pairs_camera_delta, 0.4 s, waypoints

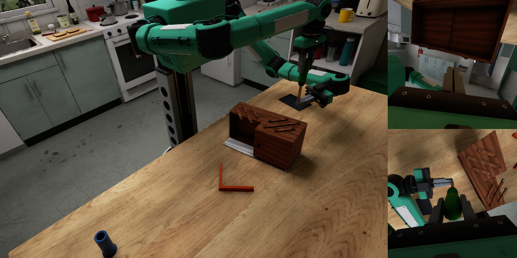R 423 -233 932, 10 79 61, -87 37 -34, 34. L 448 -109 1035, -90 41 -13, 36 55 -75, 1. Base. Camera 1544, -10 -78 -61

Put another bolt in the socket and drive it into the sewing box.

R: position x=+0 y=+5 z=+4 rotation rx=+0.0 ry=+0.0 rz=+0.1 grip=-34 | L: position x=+0 y=-2 z=-1 rotation rx=-0.2 ry=-0.3 rz=+0.4 grip=-1 | base forward=+0 left=+0 turn_left=+0.0
